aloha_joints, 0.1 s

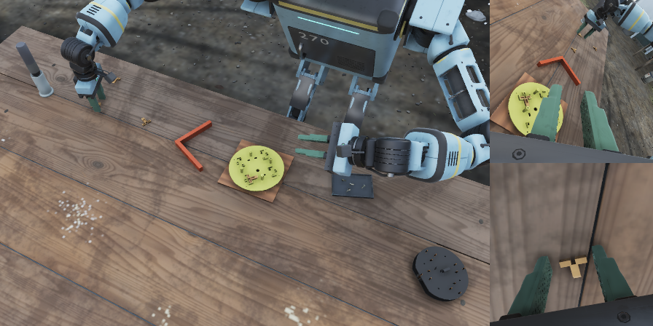R joints 110 76 -94 69 -87 76 -118, 469 -637 24, 0 0 -100, 94 35 0, 44. L joints 89 44 -49 103 118 -58 -17, 518 73 243, 0 -94 -34, -87 -17 47, 22. Torso joints 359. Base. Camera 1140 252 1068, -51 -27 -82, -44 90 -3
[1.551, 0.761, -0.860, 1.802, 2.068, -1.014, -0.300, 0.20, 1.912, 1.330, -1.639, 1.205, -1.525, 1.320, -2.056, 0.40, 0.359, 0.000, 0.000, 0.000]

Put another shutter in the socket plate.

[1.551, 0.761, -0.860, 1.802, 2.068, -1.014, -0.300, 0.20, 1.893, 1.322, -1.642, 1.195, -1.520, 1.298, -2.060, 0.40, 0.359, 0.000, 0.000, 0.000]
